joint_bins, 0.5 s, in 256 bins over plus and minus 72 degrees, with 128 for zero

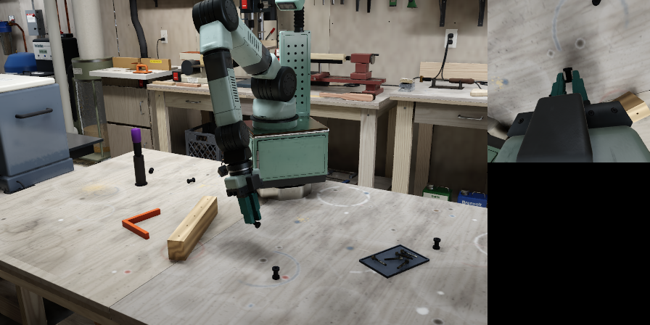R joints 49 48 21 122 -4 8 -67, 387 -200 90, 22 16 -96, 59 -81 0, 17. Camera 1541 -449 627, -93 19 -31, 21 98 -3

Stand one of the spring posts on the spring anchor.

93 125 90 114 117 154 141 0
